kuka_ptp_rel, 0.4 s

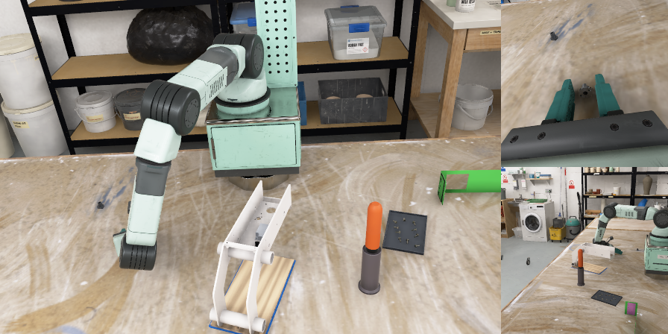R joints 17 81 -11 78 -32 76 -22, 290 -323 782, -83 -35 -43, -39 92 0, 34. Camera 1247 88 1579, -84 -8 -54, -4 100 -8

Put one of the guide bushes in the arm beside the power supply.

PTP_REL {A1 0.05, A2 0.59, A3 0.03, A4 -0.56, A5 0.04, A6 -0.01, A7 0.04}
